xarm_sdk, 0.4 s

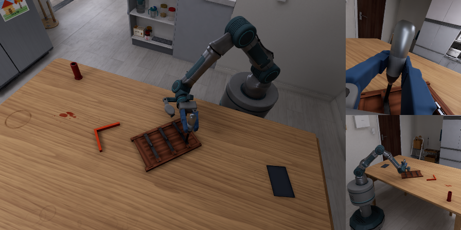R 605 -331 162, 92 40 -4, 40 -92 0, 29. Base. Camera 1109 -304 887, -60 -12 -79, -31 95 9
arm.set_servo_cartesian([605.1, -330.6, 162.2, -172.4, -87.9, 15.8])
arm.set_gripper_position(273)
base.move(0.0, 0.0, 0.0)

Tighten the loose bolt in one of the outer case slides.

arm.set_servo_cartesian([605.6, -330.7, 157.7, -171.0, -87.7, 14.4])
arm.set_gripper_position(4)
